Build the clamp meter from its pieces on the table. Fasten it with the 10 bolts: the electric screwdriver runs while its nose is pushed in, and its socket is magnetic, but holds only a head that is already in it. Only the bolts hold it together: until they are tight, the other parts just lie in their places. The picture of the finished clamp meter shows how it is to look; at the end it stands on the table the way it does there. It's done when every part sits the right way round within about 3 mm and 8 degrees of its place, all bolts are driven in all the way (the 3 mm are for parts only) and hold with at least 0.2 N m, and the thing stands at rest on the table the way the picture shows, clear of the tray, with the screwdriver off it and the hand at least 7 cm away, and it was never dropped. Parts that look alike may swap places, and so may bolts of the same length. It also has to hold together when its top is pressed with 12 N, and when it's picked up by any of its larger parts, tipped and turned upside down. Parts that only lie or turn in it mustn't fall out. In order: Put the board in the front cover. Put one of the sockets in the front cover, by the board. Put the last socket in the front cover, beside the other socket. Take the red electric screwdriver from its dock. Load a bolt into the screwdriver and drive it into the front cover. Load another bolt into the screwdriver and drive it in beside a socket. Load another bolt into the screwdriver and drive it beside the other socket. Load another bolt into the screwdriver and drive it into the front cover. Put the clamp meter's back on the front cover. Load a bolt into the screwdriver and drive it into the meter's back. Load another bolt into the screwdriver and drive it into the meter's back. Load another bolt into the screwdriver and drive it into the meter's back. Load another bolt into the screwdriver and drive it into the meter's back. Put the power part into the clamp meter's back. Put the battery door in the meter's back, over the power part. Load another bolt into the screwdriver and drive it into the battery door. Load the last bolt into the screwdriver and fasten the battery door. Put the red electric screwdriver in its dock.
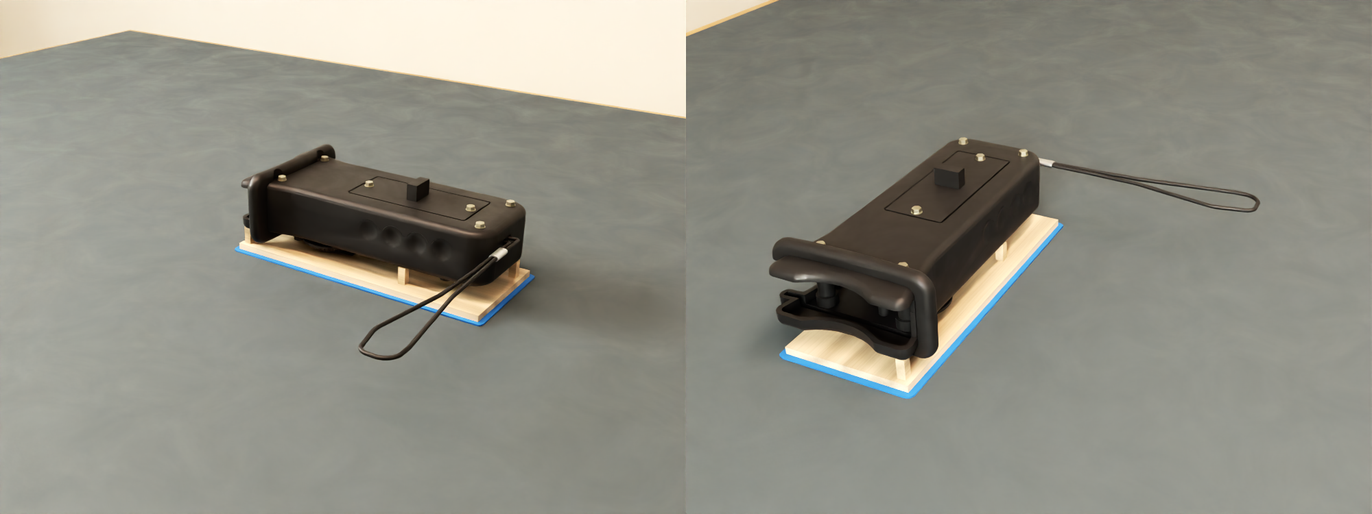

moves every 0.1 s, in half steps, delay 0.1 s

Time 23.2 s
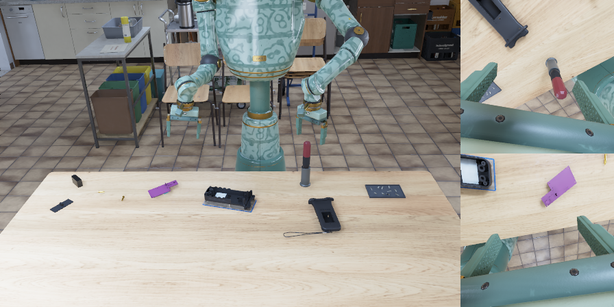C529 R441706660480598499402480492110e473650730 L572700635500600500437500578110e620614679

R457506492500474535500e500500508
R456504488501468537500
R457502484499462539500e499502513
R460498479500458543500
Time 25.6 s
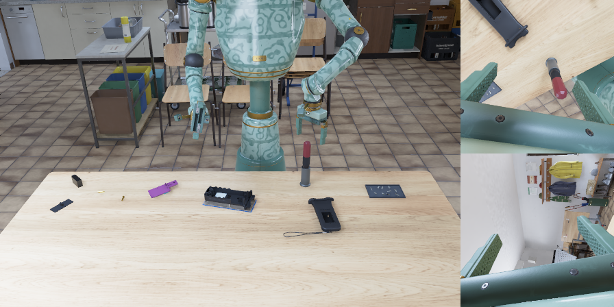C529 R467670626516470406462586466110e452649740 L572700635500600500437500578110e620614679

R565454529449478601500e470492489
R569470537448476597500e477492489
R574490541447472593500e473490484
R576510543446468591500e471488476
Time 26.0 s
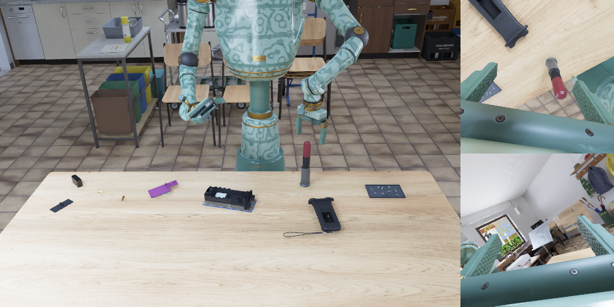C529 R482664633557466425427521435110e446647737 L572700635500600500437500578110e620614679

R575528543448464589500e472486470
R569546545451458586500e471482466
R559562545453454586500e472482460
R544576543453450584500
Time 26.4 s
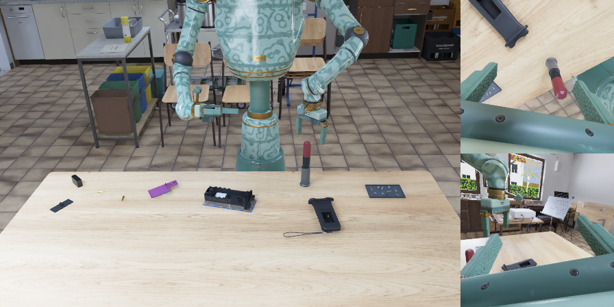C529 R497674642590495456459452422110e440644731 L572700635500600500437500578110e620614679

R523584542454446581500e473476451
R501588537458446578500
R481588531459444576500e478472454
R459584525460444572500
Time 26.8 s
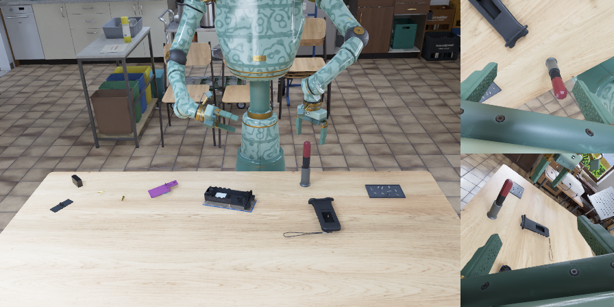C529 R498693650590542488528424442110e435639721 L572700635500600500437500578110e620614679

R442576516463446567500
R428568509466448564500e483472463
R420556503471450559500
R415544496477452555500
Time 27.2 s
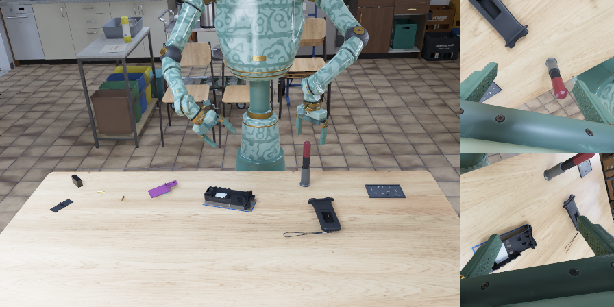C529 R483709653561579504578440483110e431632713 L572700635500600500437500578110e620614679

R411534491479456550500
R414524486480460546500e489480480
R418516483483464541500
R426508483486468536500
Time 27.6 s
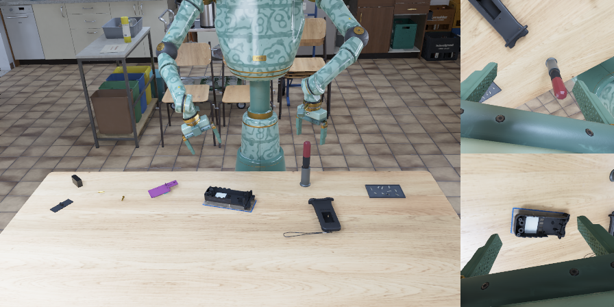C529 R464715650528596505594472517110e428627708 L572700635500600500437500578110e620614679

R434504483489472531500
R445500485492476527500
R453498487493482522500
R465496490494486518500
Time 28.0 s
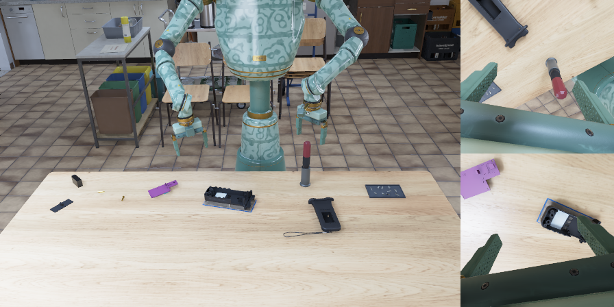C529 R451715646506600502593494536110e426624705 L572700635500600500437500578110e620614679

R475496492497490513500
R487498497499494506500
R496498499
hold
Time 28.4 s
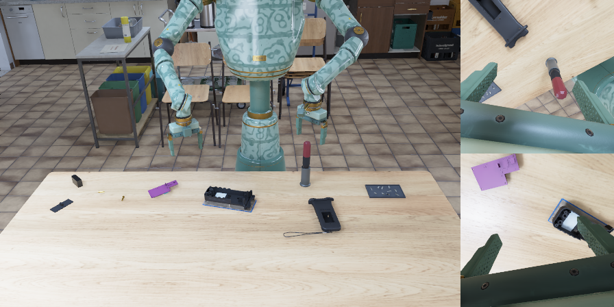C529 R447715645500600500591500541110e426623704 L572700635500600500437500578110e620614679

hold
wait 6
Re497508505
L500498502
hold
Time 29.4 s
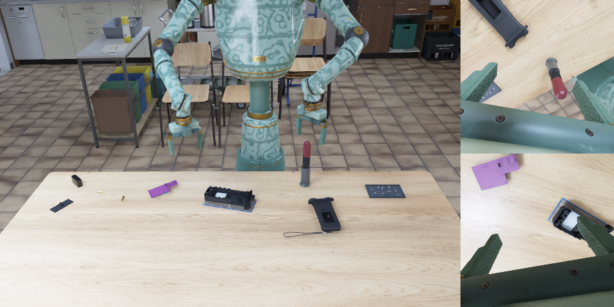C529 R447715645500600501591499541110e425624705 L572700635500600500437500578110e620614679

R500498500e490508500 Le506508499
hold
Re486512501 L500498500e510510498
hold
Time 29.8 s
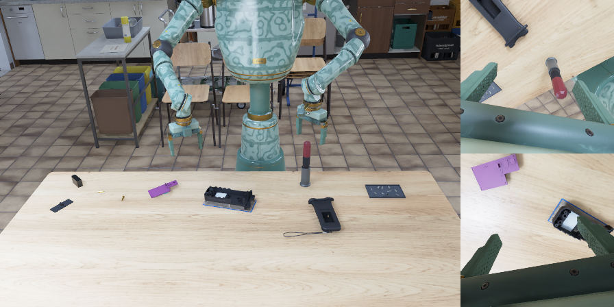C529 R447715645500600500591500541110e423626705 L572699635500600499437500578110e622616679

Re486514501 Le509514496
Re484514502
Re484516502 Le511516495
Re486514501 Le509512496
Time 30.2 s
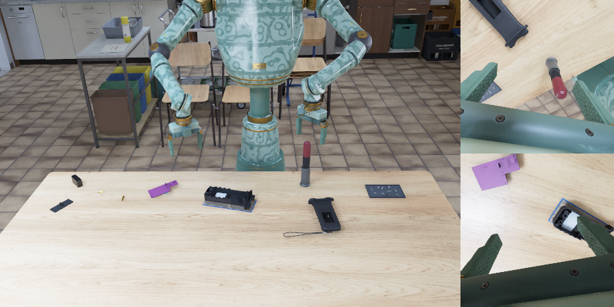C529 R447715645500600500591500541110e420629705 L572699635500600499437500578110e624619678

Re486516501 Le509514496
R500498500e484516500 Le511516495
Re484518500 Le511518495
R500498502e484518500 Le509518496
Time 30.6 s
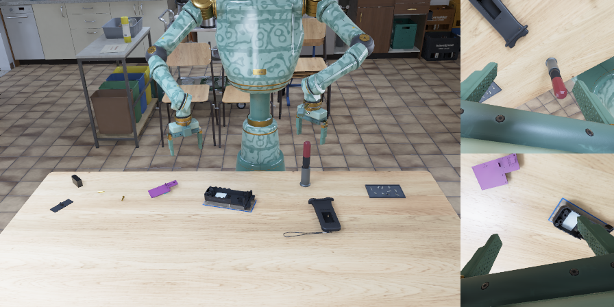C529 R447715645500600500591500541110e418631705 L572700635500600500437500578110e626621678

Re485518499 Le509518496
Re485520499 Le509518496
Re485522499 Le511520493
Re485522499 Le511520493
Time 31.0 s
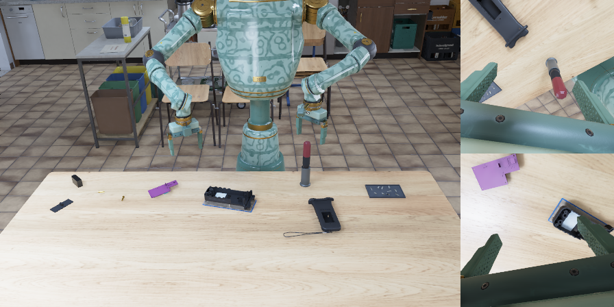C529 R447714645500600500591500541110e413637705 L572700635500600499437500578110e629626676

Re485524498 L500498500e511520493
Re485524498 Le509522494
Re487524497 Le509524494
Re487524497 Le509522494
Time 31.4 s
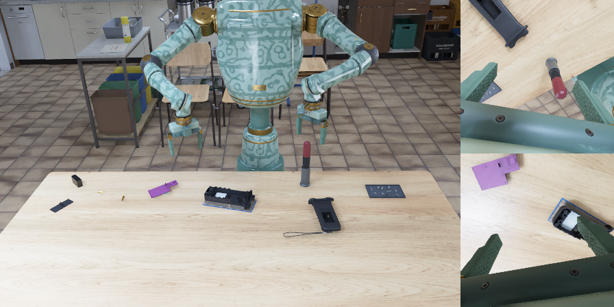C529 R447714645500600500591500541110e410642705 L572699635500600499437500578110e631631675

Re487524497 Le509522494
Re487524497 Le508522492
Re488526495 Le508524492
Re488526495 Le508524492
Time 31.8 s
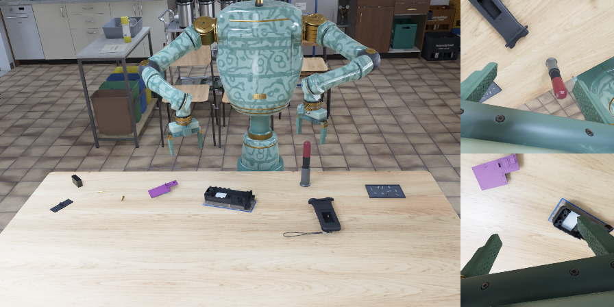C529 R448714645500600500591500541110e408646705 L572699635500600499437500578110e632635674

Re488526495 Le508524492
Re488528495 Le506524490
Re488528495 Le506524490
Re488526493 Le506524490
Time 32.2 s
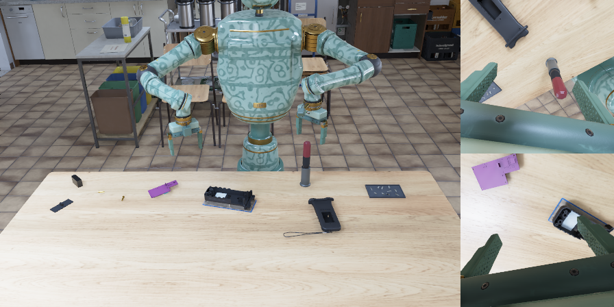C529 R447714645500600500591500541110e405652704 L572699635500600499437500578110e634640672

Re490526492 Le506524490
Re490526492 Le506522490
Re490526492 Le505522488
Re491526490 Le503524489
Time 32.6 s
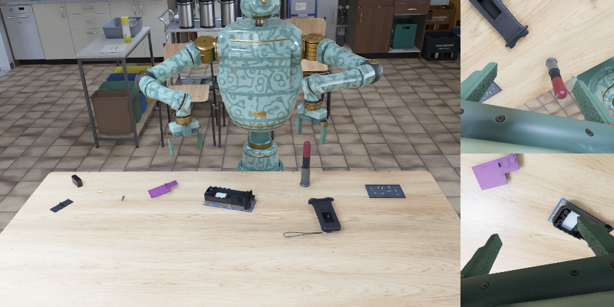C529 R448714645500600500591500541110e403659703 L572699635500600499437500578110e635647670

Re491526490 Le503522489
Re492526492 Le503520489
Re494526491 Le503520489
Re494524491 Le502520491
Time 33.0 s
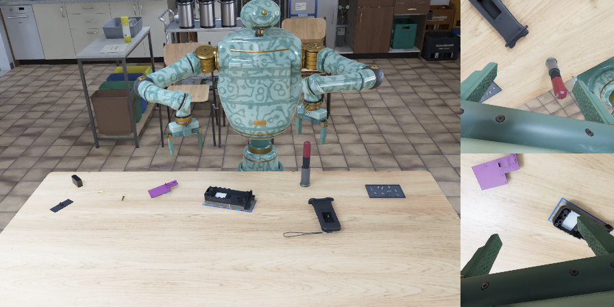C529 R448714645500600500591500541110e401665701 L572699635500600500437500578110e636652668

Re494522491 Le502520491
Re496520491 L500500502e502518491
Re496522491 Le502518491
Re496520491 Le500518492
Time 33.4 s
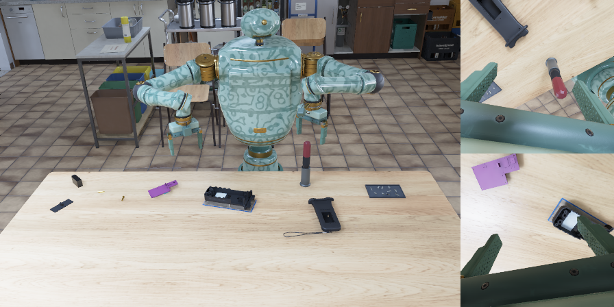C529 R447714645500600500591500541110e400670699 L572699635500600499437500578110e637656666

Re496518493
Re496518493
R500502500
Re498516492 Le500512492
